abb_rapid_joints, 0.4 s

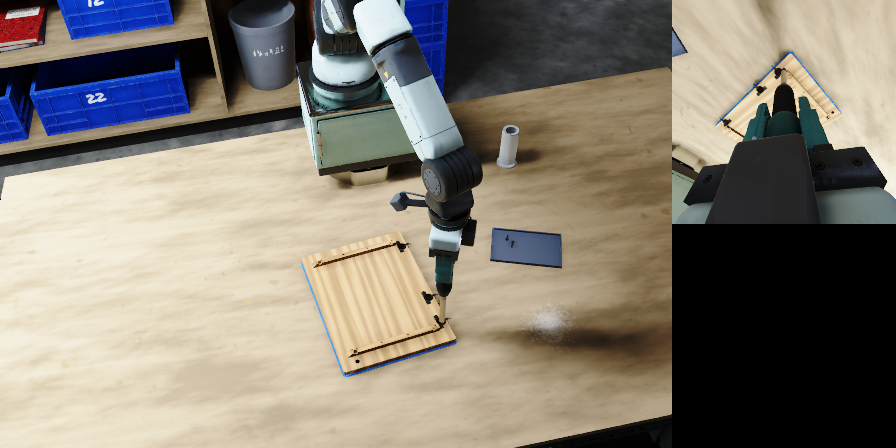R joints 4 47 18 88 -17 48 -45, 545 41 192, 0 0 -100, 90 -43 0, 36. Camera 1352 -247 1173, -70 9 -71, 18 98 -6
MoveAbsJ [4.4,46.8,18.0,87.7,-17.3,48.0,-44.7], vmax, fine, tool0;
g_MoveTo 35.8;

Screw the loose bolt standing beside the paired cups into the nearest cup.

MoveAbsJ [4.3,47.0,17.9,87.6,-17.4,47.8,-44.6], vmax, fine, tool0;
g_MoveTo 25.9;
